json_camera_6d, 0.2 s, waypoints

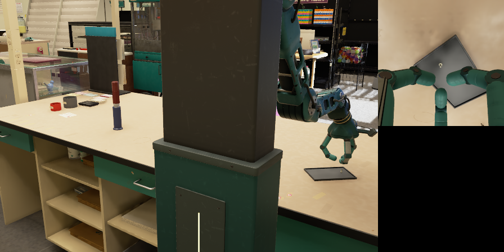R 525 124 1326, 1 96 28, -87 14 -47, 20, tips 0 -18 136, 16 9 136, -16 9 137. Base. Camera 543, -1 -96 -28
{"arm": {"position": [0.525, 0.124, 1.326], "rotation": [0.490, 0.242, -0.838, -0.872, 0.145, -0.468], "gripper": 0.020, "thumb": [0.000, -0.018, 0.136], "index": [0.016, 0.009, 0.136], "middle": [-0.016, 0.009, 0.137]}, "base": [0.000, 0.000, 0.000]}

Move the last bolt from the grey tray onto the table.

{"arm": {"position": [0.531, 0.148, 1.330], "rotation": [0.482, 0.251, -0.839, -0.876, 0.144, -0.460], "gripper": 0.020, "thumb": [0.000, -0.018, 0.136], "index": [0.015, 0.009, 0.136], "middle": [-0.016, 0.010, 0.137]}, "base": [0.000, 0.000, 0.000]}
